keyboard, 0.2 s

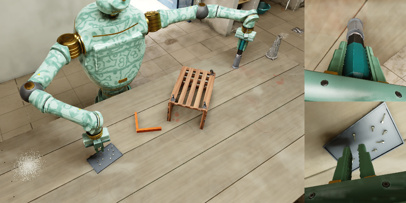R -240 979 633, 0 100 0, 94 0 34, 13. L 578 886 1340, 0 100 1, -84 0 54, 29. Base. Camera 1038, 0 72 70, 100 -1 0

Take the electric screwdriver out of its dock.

R> f2 L> r3 x29
